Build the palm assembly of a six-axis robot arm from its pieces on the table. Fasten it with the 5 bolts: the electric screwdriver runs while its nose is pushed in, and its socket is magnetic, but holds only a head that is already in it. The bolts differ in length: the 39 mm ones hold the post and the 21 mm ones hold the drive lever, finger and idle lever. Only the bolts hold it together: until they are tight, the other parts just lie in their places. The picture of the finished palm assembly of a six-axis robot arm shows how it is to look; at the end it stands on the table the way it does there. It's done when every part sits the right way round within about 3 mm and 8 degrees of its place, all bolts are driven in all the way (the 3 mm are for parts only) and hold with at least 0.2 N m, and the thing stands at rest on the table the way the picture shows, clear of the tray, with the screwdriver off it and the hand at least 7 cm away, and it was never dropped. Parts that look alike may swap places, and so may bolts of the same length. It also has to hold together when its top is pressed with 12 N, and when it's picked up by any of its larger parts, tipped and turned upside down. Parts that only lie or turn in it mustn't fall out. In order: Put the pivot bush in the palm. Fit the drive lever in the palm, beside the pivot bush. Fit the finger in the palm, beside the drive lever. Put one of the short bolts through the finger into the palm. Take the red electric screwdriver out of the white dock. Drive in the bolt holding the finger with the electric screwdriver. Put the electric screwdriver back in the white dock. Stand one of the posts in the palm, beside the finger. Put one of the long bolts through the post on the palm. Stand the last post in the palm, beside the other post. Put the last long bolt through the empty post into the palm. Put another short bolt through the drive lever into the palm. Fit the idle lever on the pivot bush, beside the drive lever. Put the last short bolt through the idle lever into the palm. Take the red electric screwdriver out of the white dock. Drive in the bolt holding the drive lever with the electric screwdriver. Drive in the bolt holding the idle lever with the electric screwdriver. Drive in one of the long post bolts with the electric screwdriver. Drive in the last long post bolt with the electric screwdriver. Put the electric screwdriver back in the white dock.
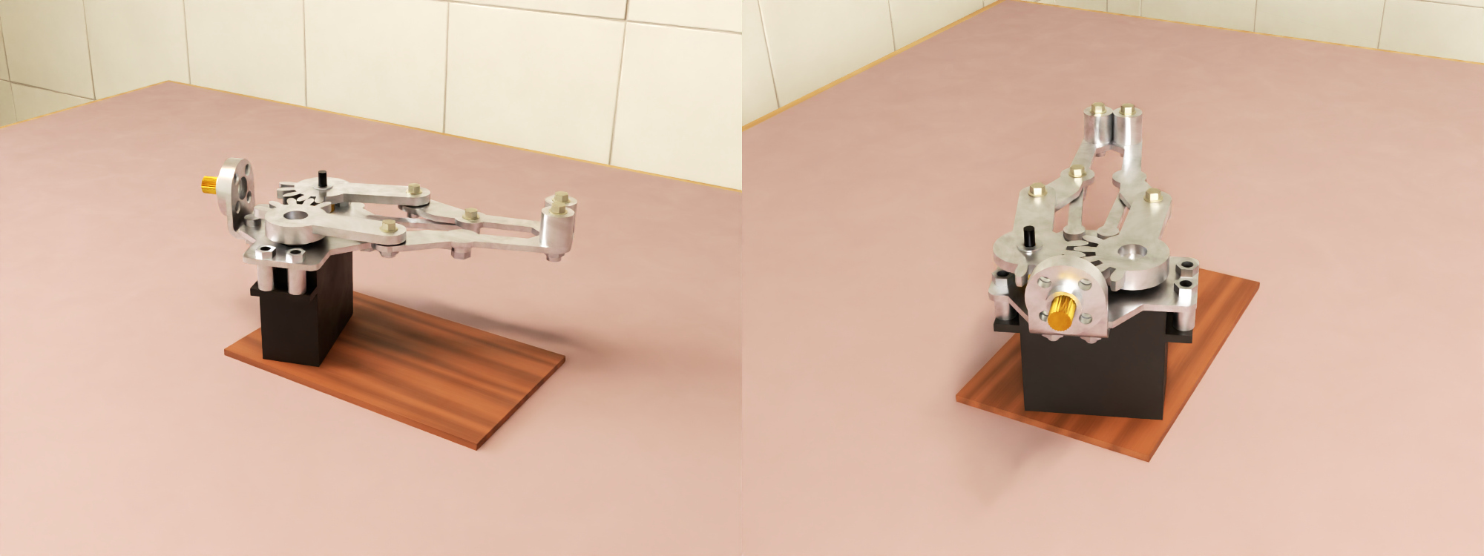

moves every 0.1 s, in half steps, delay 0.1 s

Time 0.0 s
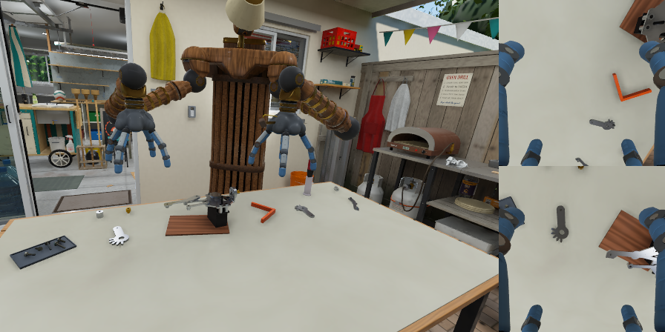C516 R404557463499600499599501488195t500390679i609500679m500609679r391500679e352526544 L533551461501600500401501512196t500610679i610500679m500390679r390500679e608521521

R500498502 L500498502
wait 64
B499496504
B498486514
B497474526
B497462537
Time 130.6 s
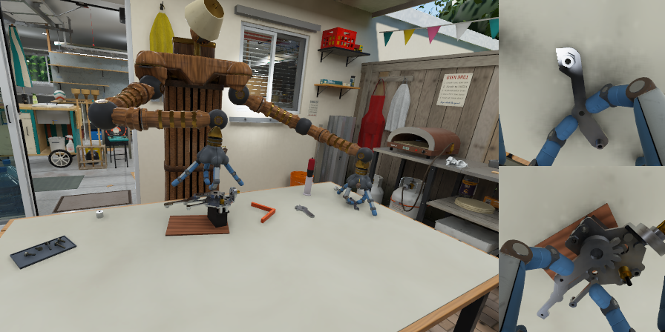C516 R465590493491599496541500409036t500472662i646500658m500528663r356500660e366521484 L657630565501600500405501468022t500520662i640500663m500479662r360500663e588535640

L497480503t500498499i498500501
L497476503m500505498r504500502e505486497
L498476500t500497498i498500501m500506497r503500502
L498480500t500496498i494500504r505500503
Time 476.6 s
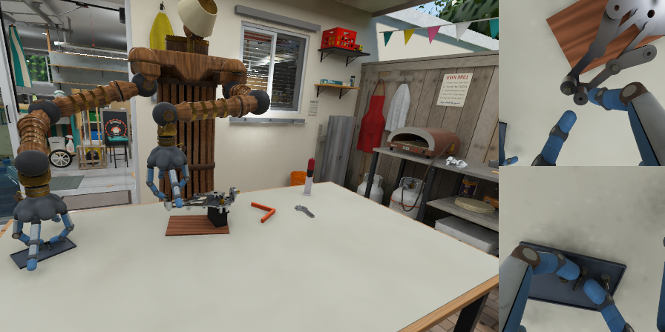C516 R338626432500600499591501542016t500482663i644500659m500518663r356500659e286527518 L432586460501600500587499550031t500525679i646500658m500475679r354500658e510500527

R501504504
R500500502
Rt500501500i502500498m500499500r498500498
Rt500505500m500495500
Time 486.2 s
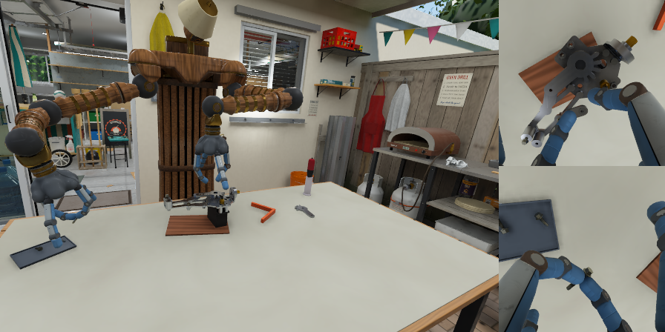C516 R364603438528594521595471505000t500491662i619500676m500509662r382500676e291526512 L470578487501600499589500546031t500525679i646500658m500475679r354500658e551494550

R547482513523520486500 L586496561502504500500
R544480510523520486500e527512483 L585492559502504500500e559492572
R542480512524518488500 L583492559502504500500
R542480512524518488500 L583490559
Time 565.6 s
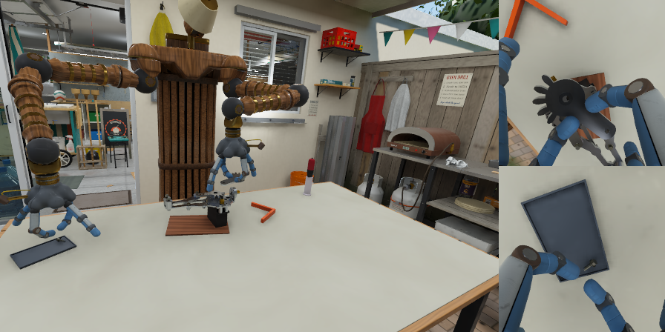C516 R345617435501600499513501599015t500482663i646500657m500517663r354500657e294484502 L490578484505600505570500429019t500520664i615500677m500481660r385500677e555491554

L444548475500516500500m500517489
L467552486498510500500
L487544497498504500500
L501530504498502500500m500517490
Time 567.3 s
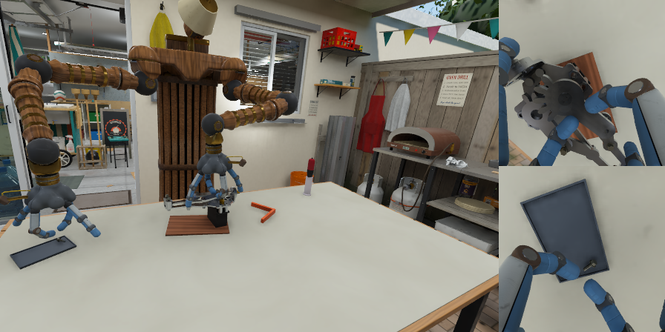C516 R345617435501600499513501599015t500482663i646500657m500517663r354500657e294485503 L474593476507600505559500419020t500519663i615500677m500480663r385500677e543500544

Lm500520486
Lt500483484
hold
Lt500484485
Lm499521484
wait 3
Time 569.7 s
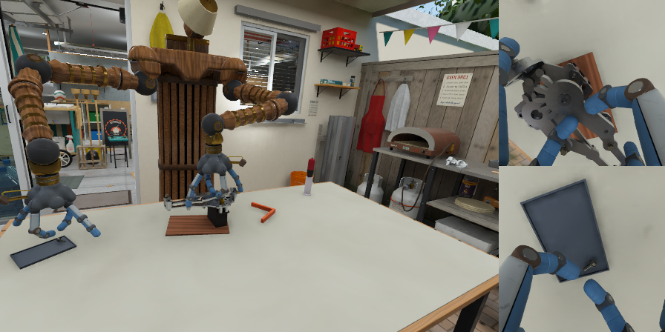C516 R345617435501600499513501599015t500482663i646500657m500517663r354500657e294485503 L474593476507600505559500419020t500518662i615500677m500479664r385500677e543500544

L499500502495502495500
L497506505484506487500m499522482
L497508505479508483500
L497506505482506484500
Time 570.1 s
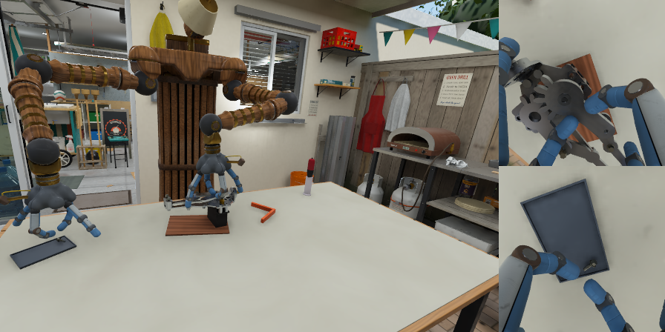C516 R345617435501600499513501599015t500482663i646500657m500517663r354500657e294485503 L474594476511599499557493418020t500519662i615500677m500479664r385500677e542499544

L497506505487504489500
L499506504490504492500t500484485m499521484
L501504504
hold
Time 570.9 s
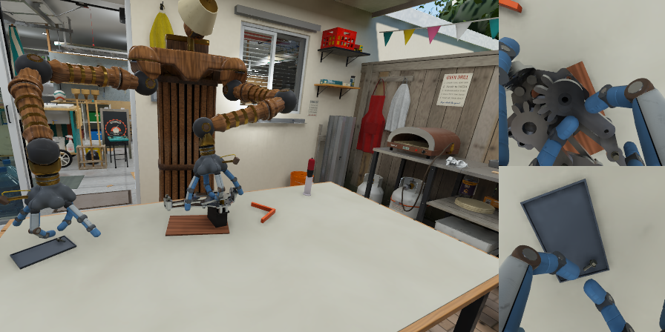C516 R345617435501600499513501599015t500482663i646500657m500517663r354500657e294485503 L473596476521597487552478418020t500519663i615500677m500480662r385500677e541498543

L503502503t500483485
L503502505
Lm499520485
L505502505499500502500
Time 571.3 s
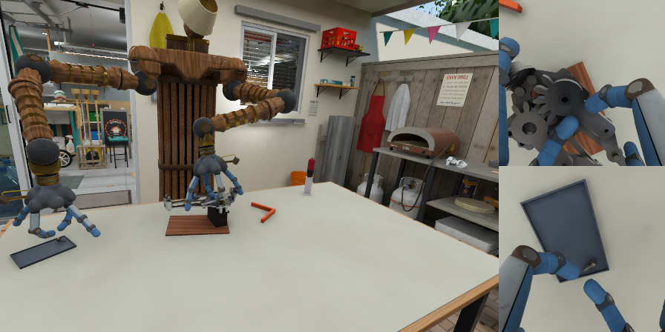C516 R345617435501600499513501599015t500482663i646500657m500517663r354500657e294485503 L474596476521597487552478417020t500519663i615500677m500480662r385500677e541498543

L505500505497500505500
L503500505495500505500m499520486
L501500506495500505500
L503498505497500505500
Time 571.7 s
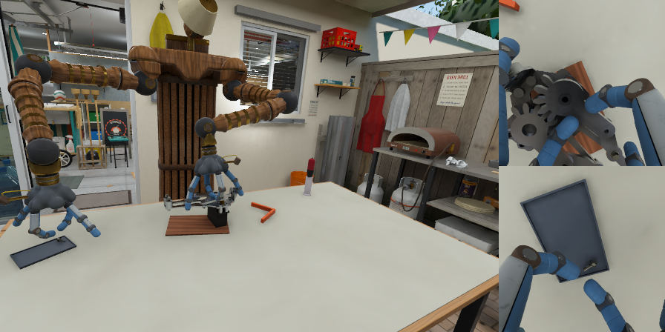C516 R345617435501600499513501599015t500482663i646500657m500517663r354500657e294485503 L474596476518597485552477418020t500519663i615500677m500480662r385500677e543498544

L503498503497500505500e508500506
L501500504497498505500t500483484
L501500504497498505500
L501500506497500505500
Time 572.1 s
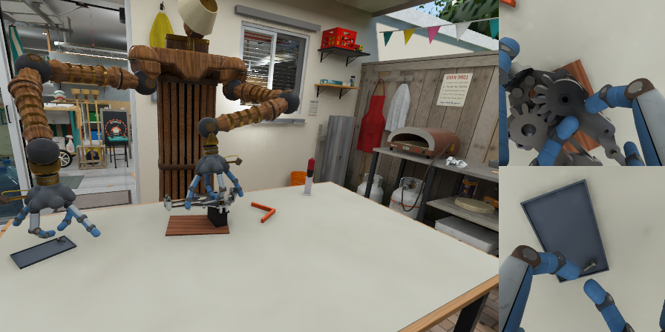C516 R345617435501600499513501599015t500482663i646500657m500517663r354500657e294485503 L474596476515597483554478419020t500519663i615500677m500480662r385500677e545498546

hold
L501500504497500503500
Lm499519487
L501500504
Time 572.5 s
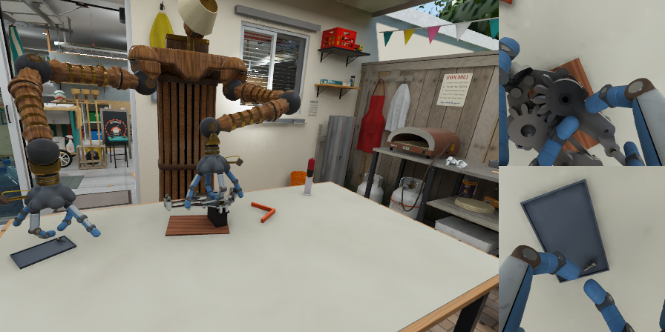C516 R345617435501600499513501599015t500482663i646500657m500517663r354500657e294485503 L474596476513597481554477419020t500519663i615500677m500480662r385500677e547499547

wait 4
Lt500482483
Lm498519488
hold
hold
hold
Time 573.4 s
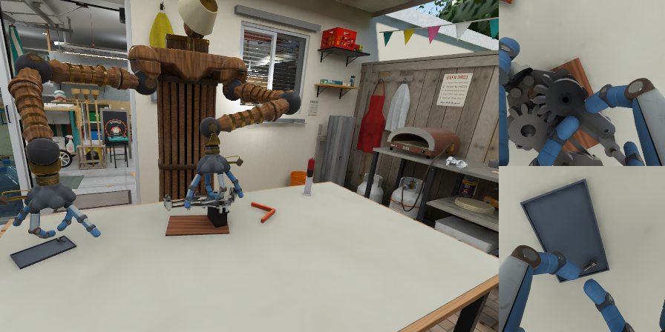C516 R345617435501600499513501599015t500482663i646500657m500517663r354500657e294485503 L474596476513597481554478419020t500519663i615500677m500480662r385500677e547499547

Lm498518488
hold
hold
Lm498518489
hold
hold
hold
hold
Lt500482482
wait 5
Lm498517490
hold
hold
hold
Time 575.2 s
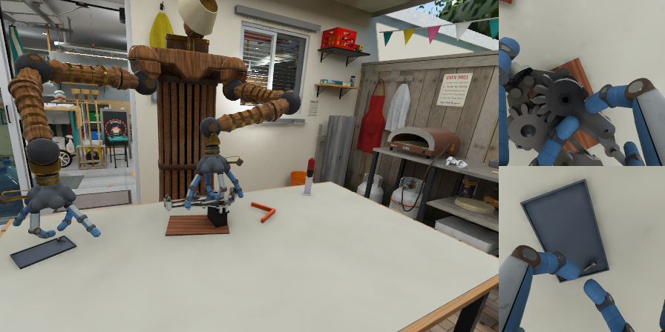C516 R345617435501600499513501599015t500482663i646500657m500517663r354500657e294485503 L474596476513597481554478419020t500519663i615500677m500480662r385500677e547499547

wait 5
Lt500481481
hold
hold
hold
Lm498517491
L502500501503496503500
L502498501506492507500
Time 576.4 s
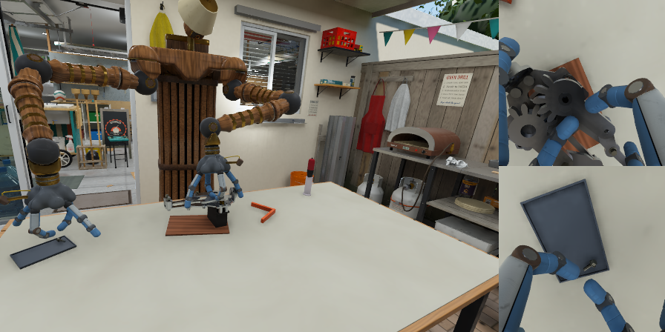C516 R345617435501600499513501599015t500482663i646500657m500517663r354500657e294485503 L474596476513597481554478419020t500519663i615500677m500480662r385500677e547499547

L502500501505494505500
L502502501m498517490
L499504504t500485490m501524480
L500504506t500487492m501523480
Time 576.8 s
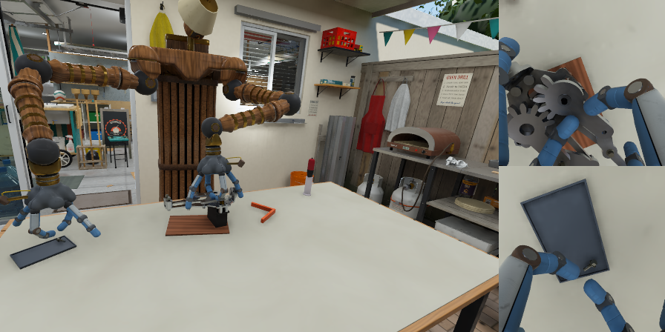C516 R345617435501600499513501599015t500482663i646500657m500517663r354500657e294485503 L474597476510598486557482420018t500517660i615500677m499480664r385500677e547500547

L500506506t500490494i502500499m501520484r498500499
L501506504t500492494i503500499m501514489r497500499
L501506504t500496497i501499500m500506497r499500500
L501504504t500500499i498499501m500499501r501500501
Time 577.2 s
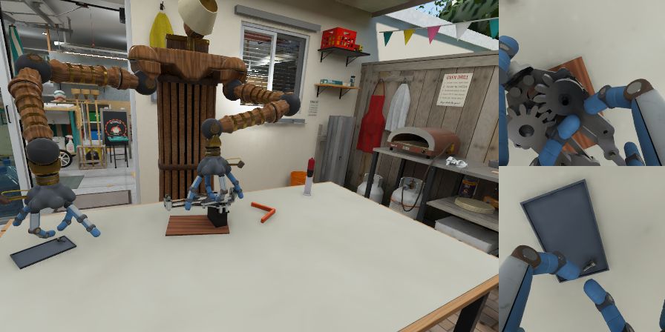C516 R345617435501600499513501599015t500482663i646500657m500517663r354500657e294485503 L474598476510598486557482420017t500518663i618501676m499481662r383500676e547501547

Lt500501499m500498501
L501502504499498502500t500501499m500497501
L500502502t500502499m500496501r501500500
L500502502t500504500i500499500m500494501r499500499
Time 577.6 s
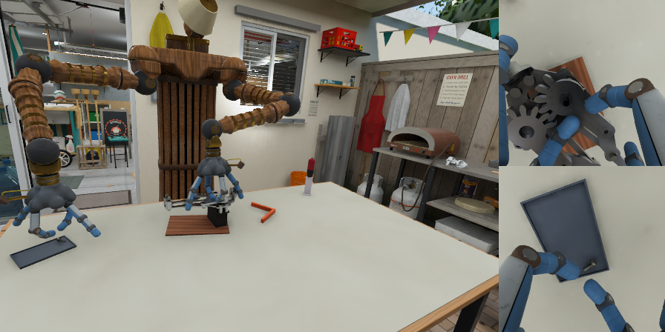C516 R345617435501600499513501599015t500482663i646500657m500517663r354500657e294485503 L474598476510598486557483420020t500519662i618501676m499480663r384500677e547501548

Lt500507500i507499496m501491501r484500491
Lt500505501i523498486m501491501r480500489
Lt500503501i521498487m501494501r480500488
Li517500488r484500489
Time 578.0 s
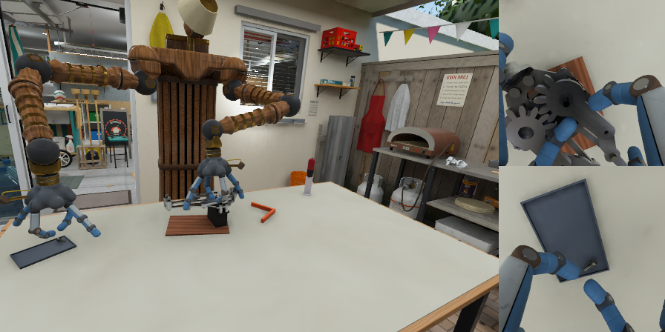C516 R345617435501600499513501599015t500482663i646500657m500517663r354500657e294485503 L474599476510598486558483420031t500526662i627500671m500475662r372500670e547502548

Lt500501500i509500493r489500492
hold
Li503500497m500496502r498500498
Lr497500498
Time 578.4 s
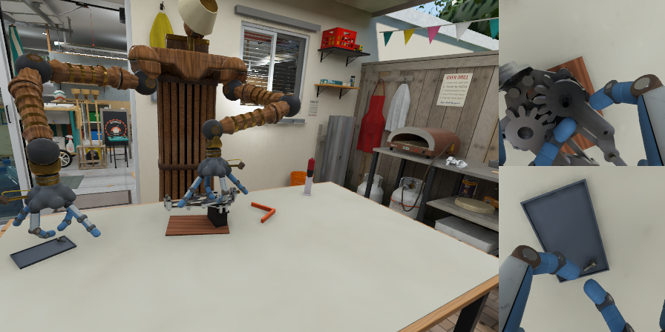C516 R345617435501600499513501599015t500482663i646500657m500517663r354500657e294485503 L474599476510599486558483420033t500527663i645500658m500474662r356500660e547502548

Li501500499m500495503
Li505500496r498500498
Li505500496
Li502500498
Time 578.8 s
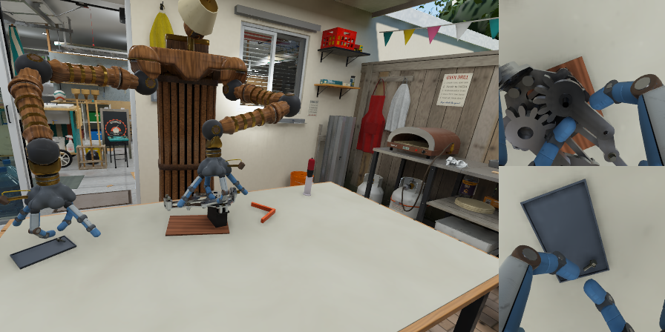C516 R345617435501600499513501599015t500482663i646500657m500517663r354500657e294485503 L474599476509599486558483420034t500527663i644500660m500474662r355500658e547502548

hold
Lm501495503
Li502500498
hold
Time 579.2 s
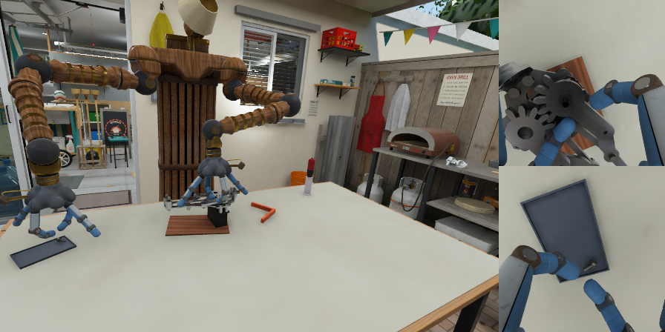C516 R345617435501600499513501599015t500482663i646500657m500517663r354500657e294485503 L474599476509599486558483420034t500527663i644500660m500473663r354500658e547502548

hold
Lm500495502
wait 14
Lm500495501
hold
hold
hold
hold
L499494504m501494503
L499478504
L501464504
L500458502m500500501e499474496
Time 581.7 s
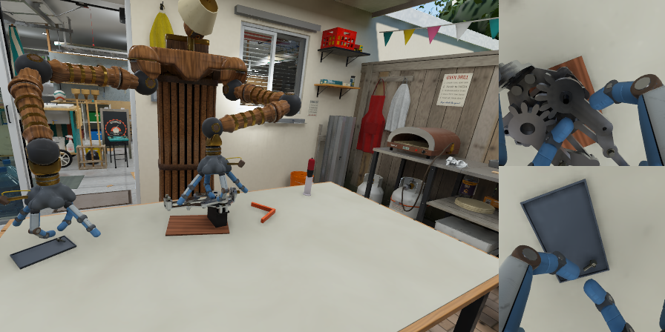C516 R345617435501600499513501599015t500482663i646500657m500517663r354500657e294485503 L474596476510598485558483420039t500527663i644500660m501469664r354500658e547501548

L500464502m499504498
L502480500
L502494501m500503498
hold
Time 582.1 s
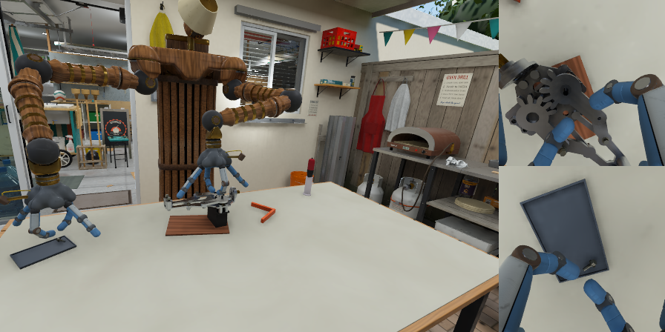C516 R345617435501600499513501599015t500482663i646500657m500517663r354500657e294485503 L474590476510598485558482420036t500527663i644500660m500472663r354500658e548496548

Lm500501500
hold
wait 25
R501502506500498500500
R501512512500496500500
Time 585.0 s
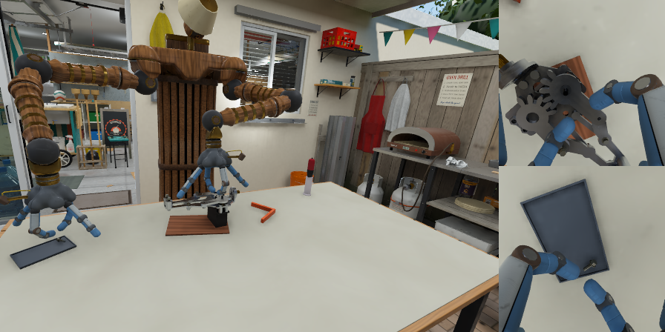C516 R345617435501600499513501599015t500482663i646500657m500517663r354500657e294485503 L474590476510598485558482420035t500527663i644500660m500473663r354500658e548496548

R500522516500494500500
R500522515500492500500e497532503
R501520512500492500500
R501518512e493538506
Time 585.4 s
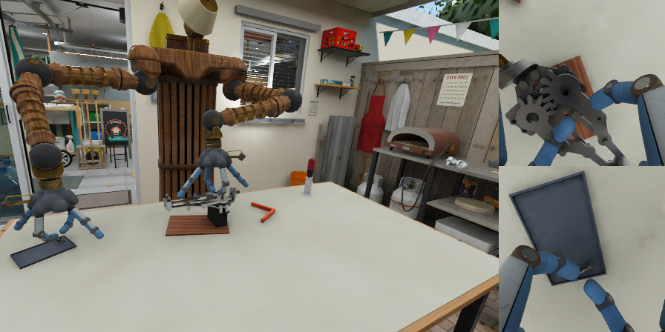C516 R345622438501600500507500600015t500482663i646500657m500517663r354500657e293488503 L474590476510598485558482420035t500527663i644500660m500473663r354500658e548496548

R500516508498498500500 Le495500495
R499514504
R500510502
R501512504
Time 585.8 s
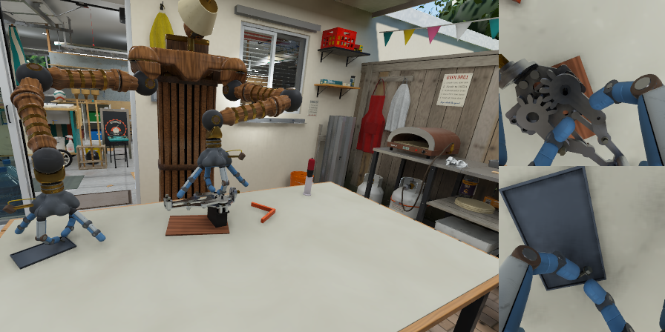C516 R345626438501600499506501600015t500482663i646500657m500517663r354500657e292493504 L474590476510598485558482420035t500527663i644500660m500473663r354500658e548496548

R500506502500500500500
R500504502 L500498502
hold
hold
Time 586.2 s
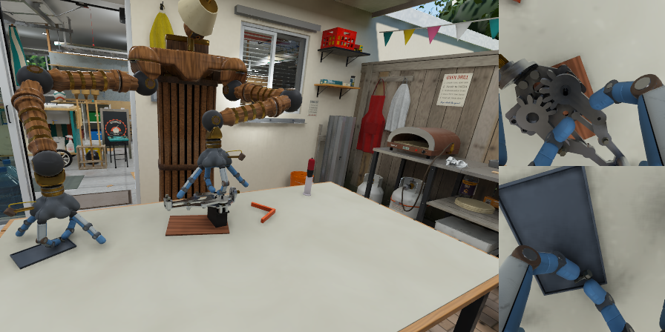C516 R345628439501600500506500600015t500482663i646500657m500517662r354500657e292495504 L474590476510598485558482420035t500527663i644500660m500473663r354500658e548496548

Rt500505500m500496501
hold
Rt500505500m500496501
Rt500505500m500495500
Rt500505500m500495500
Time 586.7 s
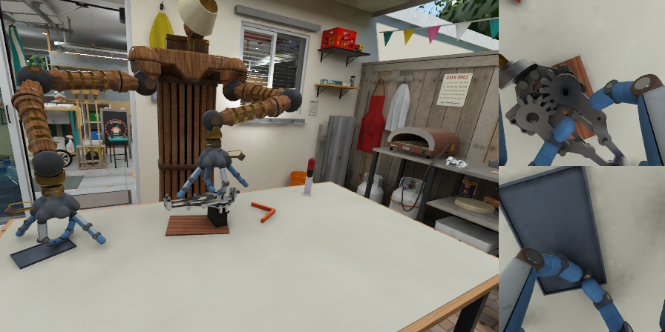C516 R345628439501600500506500600006t500487663i646500657m500513663r354500657e292495504 L474590476510598485558482420035t500527663i644500660m500473663r354500658e548496548

Rt500505500m500495500
Rt500501499m500498498
Rt500502497i497500503m500495495r504500503
Ri496500504r507500506
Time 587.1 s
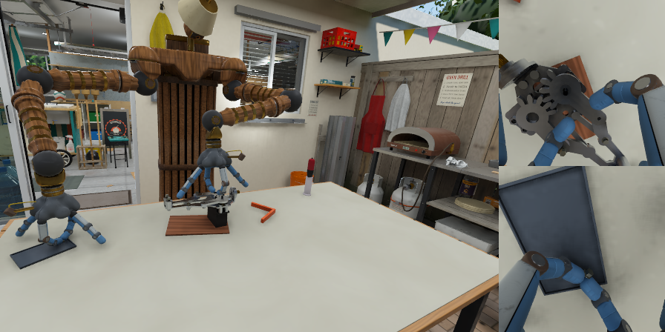C516 R345628438501600500506500600000t500491664i646500657m500510664r354500657e292495504 L474590476510598485558482420035t500527663i644500660m500473663r354500658e548496548

Rt500504497i495500505m500494496r508500506
Rt500505497i492500506r507500505
Rt500506497i494500505m500493496r507500505
Rt500506496i495500503m500492495r505500504
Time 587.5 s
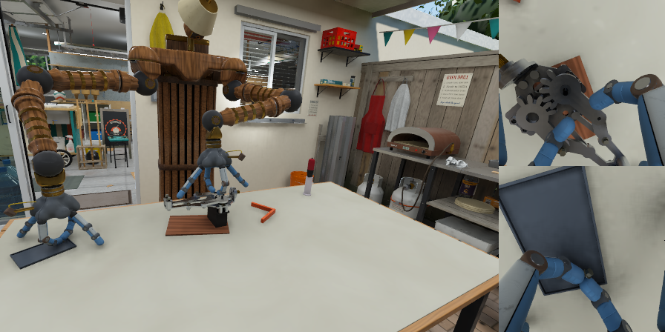C516 R345628438501600500506500600000t500491663i640500663m500510662r363500664e292495504 L474590476510598485558482420035t500527663i644500660m500473663r354500658e548496548

Ri494500504m500491494r505500504
Rt500506495i494500504m500490493r507500504
Rt500507494i492500505m500489492r507500504
R500496502i493500505r506500504
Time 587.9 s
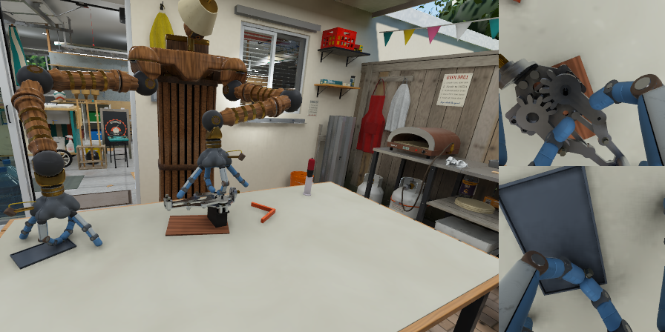C516 R345628438501600500506500600000t500491663i633500668m500510663r369500669e292495504 L474590476510598485558482420035t500527663i644500660m500473663r354500658e548496548

R500492502t500508493i493500504m500488491r506500503
R502488501i493500504m500487491r506500504
R503484503t500509493m500487490r506500503
R501482504i494500503m500486489r505500503
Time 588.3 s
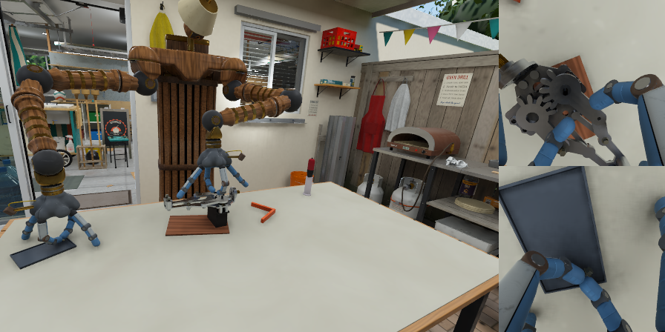C516 R345627438501600500506500600000t500492663i626500672m500509663r376500673e292494504 L474590476510598485558482420035t500527663i644500660m500473663r354500658e548496548

R500482502i494500503r505500502
R500484500i495500502r504500502
R500486502i496500502
Rr502500501
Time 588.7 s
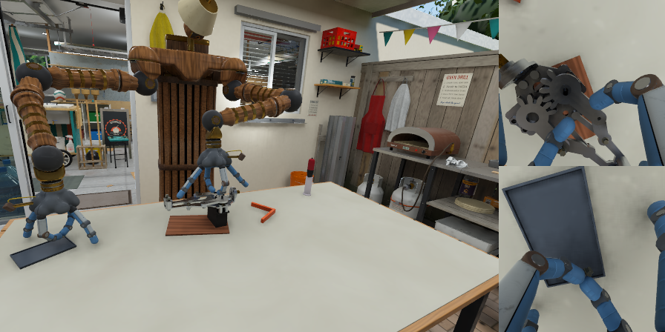C516 R345623438501600499506500600000t500492663i618500676m500509663r382500676e291492505 L474590476510598485558482420035t500527663i644500660m500473663r354500658e548496548

hold
hold
R500496502
Ri499500500
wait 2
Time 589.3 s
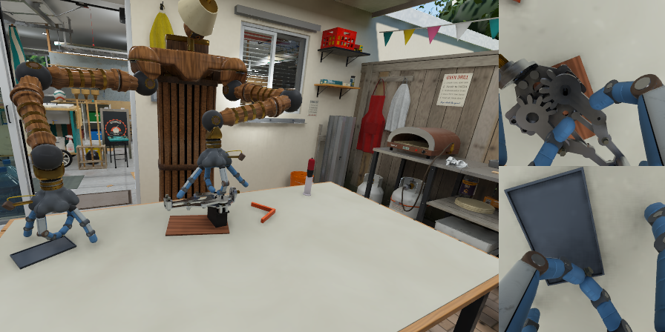C516 R345623438501600500506500600000t500492663i615500677m500509663r384500677e291491505 L474590476510598485558482420035t500527663i644500660m500473663r354500658e548496548

R502498501
hold
hold
hold
hold
hold
hold
Rt500509492
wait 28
Rm500486490
hold
Rt500510492 L501494504
L500482502
